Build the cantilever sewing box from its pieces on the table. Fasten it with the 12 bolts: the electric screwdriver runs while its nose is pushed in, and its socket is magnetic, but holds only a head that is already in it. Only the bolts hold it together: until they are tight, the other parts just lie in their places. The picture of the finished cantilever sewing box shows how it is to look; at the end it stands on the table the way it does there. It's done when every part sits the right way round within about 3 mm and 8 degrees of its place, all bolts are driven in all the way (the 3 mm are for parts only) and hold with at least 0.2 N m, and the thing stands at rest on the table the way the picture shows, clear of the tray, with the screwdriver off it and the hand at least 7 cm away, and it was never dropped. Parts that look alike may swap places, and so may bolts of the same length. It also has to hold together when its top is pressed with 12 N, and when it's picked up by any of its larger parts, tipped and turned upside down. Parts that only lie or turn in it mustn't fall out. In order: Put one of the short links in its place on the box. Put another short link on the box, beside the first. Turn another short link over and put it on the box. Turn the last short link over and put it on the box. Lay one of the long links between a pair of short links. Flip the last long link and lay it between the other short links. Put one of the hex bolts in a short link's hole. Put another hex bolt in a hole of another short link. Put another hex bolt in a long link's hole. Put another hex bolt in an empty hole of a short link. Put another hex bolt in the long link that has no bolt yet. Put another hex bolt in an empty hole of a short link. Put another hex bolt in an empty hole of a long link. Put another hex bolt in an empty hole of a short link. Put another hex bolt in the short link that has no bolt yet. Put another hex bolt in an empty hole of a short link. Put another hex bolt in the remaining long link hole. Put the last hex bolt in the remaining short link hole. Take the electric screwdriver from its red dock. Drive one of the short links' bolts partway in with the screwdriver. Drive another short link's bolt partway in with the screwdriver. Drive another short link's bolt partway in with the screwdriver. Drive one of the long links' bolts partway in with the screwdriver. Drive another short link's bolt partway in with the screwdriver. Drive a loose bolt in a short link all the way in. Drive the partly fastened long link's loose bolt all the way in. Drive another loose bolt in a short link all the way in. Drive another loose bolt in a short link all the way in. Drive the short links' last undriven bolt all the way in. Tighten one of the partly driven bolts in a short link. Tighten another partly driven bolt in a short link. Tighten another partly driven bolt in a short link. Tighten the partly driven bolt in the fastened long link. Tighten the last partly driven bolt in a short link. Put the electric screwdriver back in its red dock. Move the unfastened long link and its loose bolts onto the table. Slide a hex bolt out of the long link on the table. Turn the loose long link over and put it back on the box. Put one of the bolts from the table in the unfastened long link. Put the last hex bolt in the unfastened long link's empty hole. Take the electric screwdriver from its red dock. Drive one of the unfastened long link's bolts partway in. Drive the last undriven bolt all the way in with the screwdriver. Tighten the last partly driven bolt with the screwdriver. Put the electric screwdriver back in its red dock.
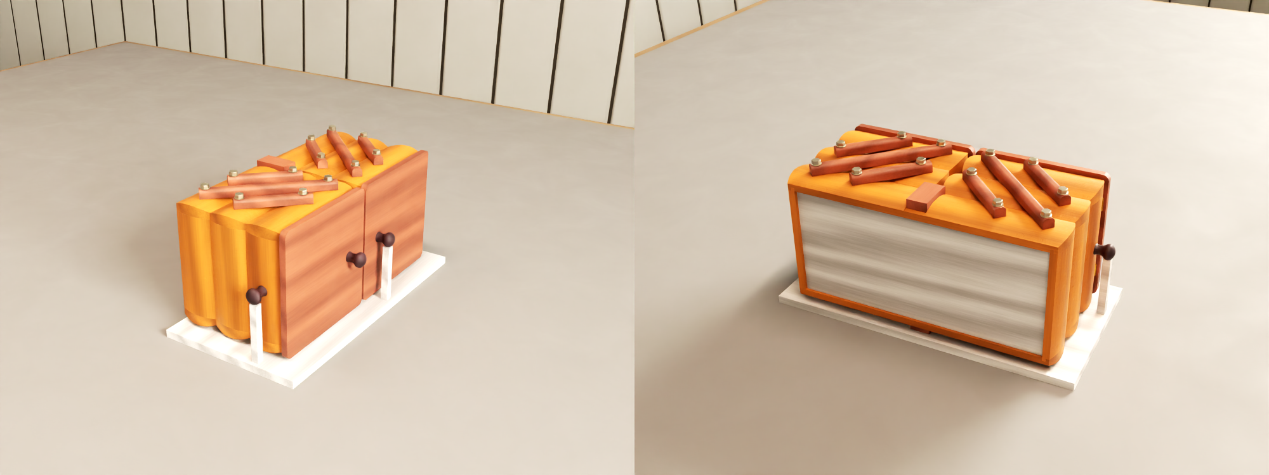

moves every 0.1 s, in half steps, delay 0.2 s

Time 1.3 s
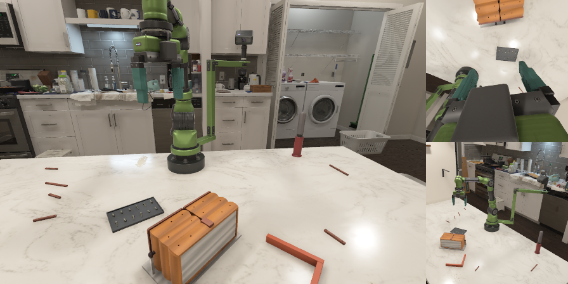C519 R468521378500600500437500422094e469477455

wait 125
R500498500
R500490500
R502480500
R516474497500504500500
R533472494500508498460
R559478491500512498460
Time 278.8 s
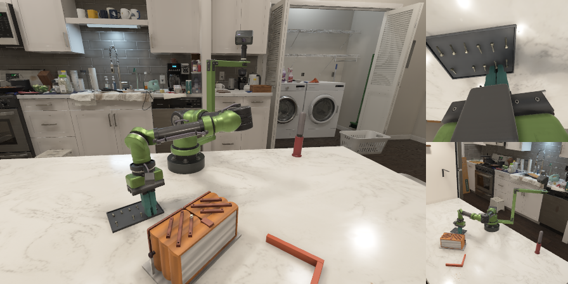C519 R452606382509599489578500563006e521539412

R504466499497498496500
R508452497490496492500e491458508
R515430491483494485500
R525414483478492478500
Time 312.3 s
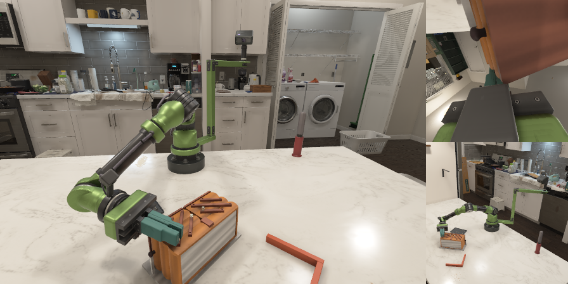C519 R484575328592514464537496593006e478526396

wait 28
R500500500500500500515
R500500500500500500505
hold
hold
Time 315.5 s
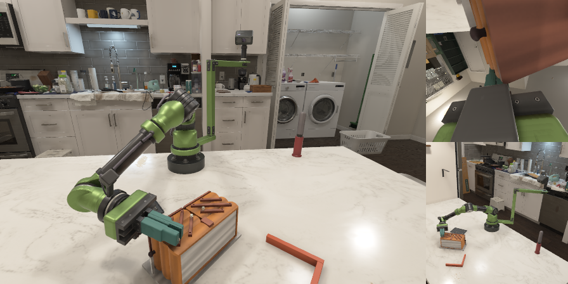C519 R484575328592514464537496593006e478526396

hold
R500500500
hold
R500494500
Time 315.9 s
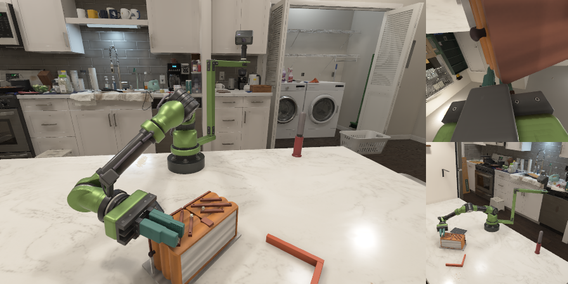C519 R484575328592514464537496593011e478526396

R502482500
R496474503503502508500
R490472510507506517509
R473474527511510528500
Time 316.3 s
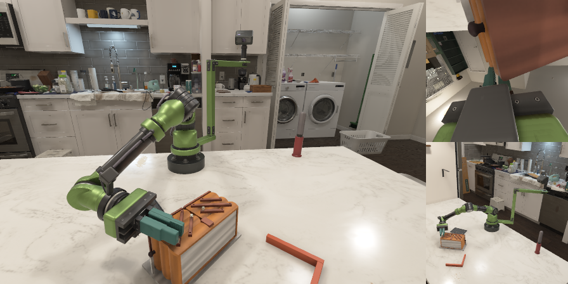C519 R484574328592514464537496593011e478525396

R452480548517516539500e543446537
R438490562521518545500
R431502568523518545500
R428512570524516542500
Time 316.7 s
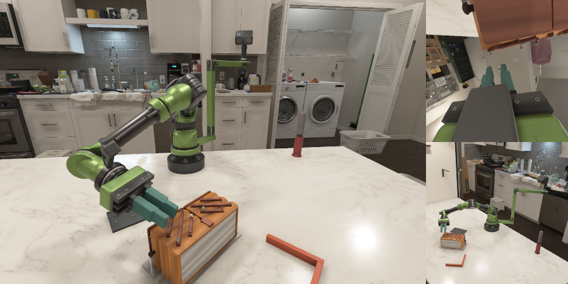C519 R478568334584536459545496589020e485515402

R426516571526516540500e530488521
R427522568527516538500
R431530568527516538500
R433534567527516536500
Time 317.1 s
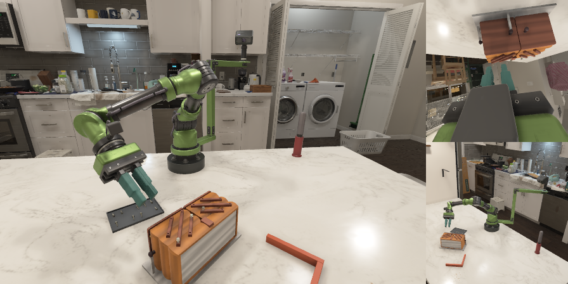C519 R461570351559570459559498581020e494509410

R433540565529516535500e529532491
R435548565531516533500
R438552562531516533500
R442558558532514531500e522566474
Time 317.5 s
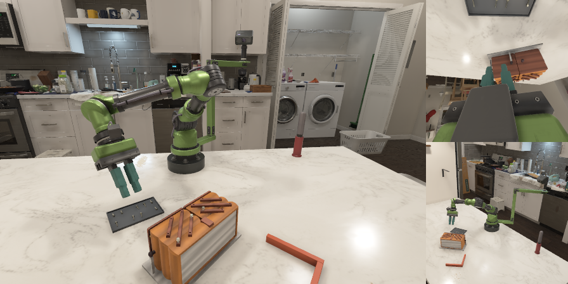C519 R446578365533590470569499572020e500514409

R447566553532514529500
R459568542527514524500
R475566527522512518500
R486554513515508514500
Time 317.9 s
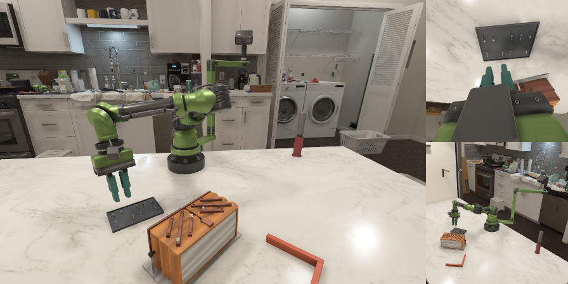C519 R435590376512599488576499565020e503526404

R493538505510504508500
R498526500
R500518500
R502510500
